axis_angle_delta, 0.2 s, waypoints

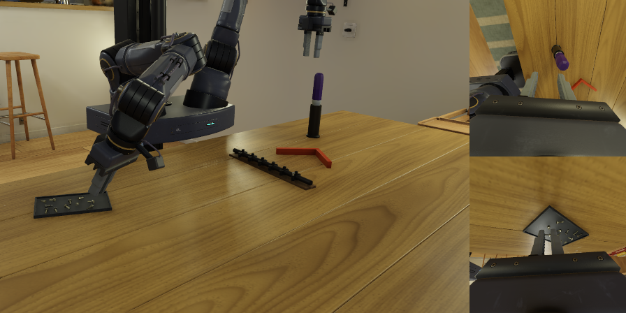R 466 -530 40, -47 -17 -87, 36 -93 -1, 11. L 372 337 283, -1 -1 -100, 98 -18 -1, 38. Base. Camera 1264 -976 397, -65 70 -30, 72 69 5

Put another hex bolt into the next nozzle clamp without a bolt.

right position: 0.0 -0.2 0.0; rotation: -0.08 -0.80 0.59 0.3
left position: 0.0 0.0 0.0
base: 0.0 0.0 0.0
